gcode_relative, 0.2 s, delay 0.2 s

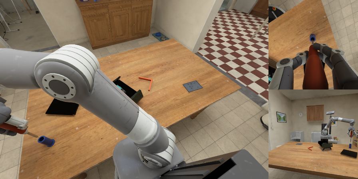R 400 532 267, 3 2 -100, 49 87 3, 18, tips 0 -22 175, 30 7 178, 0 19 177, -30 94 176. Base. Camera 9 126 774, 56 -26 -79, -42 -91 0

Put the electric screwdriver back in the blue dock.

G91 G1 X0.3 Y0.3 Z-0.2 A0.0 B0.0 C0.0 S3.0
